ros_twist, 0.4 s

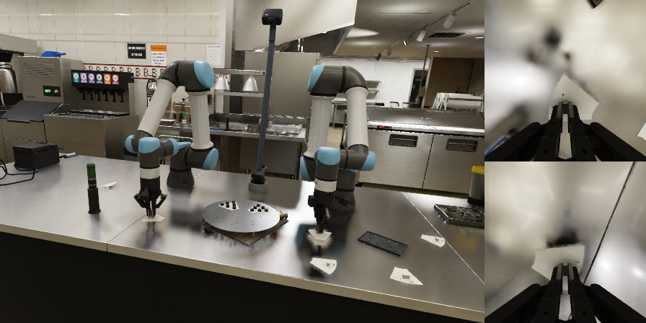R 491 -350 30, 0 0 -100, 27 -96 0, 7. L 424 314 41, 0 0 -100, 94 34 0, 7. Camera 1476 230 532, -95 -21 -25, -23 97 5

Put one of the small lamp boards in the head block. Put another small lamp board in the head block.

right_twist: {linear: {x: 0.000, y: 0.000, z: 0.000}, angular: {x: 0.00, y: 0.00, z: 0.00}}
right_gripper: {position: 0.004}
left_twist: {linear: {x: -0.006, y: -0.054, z: 0.166}, angular: {x: 0.00, y: -0.02, z: -0.43}}
left_gripper: {position: 0.004}
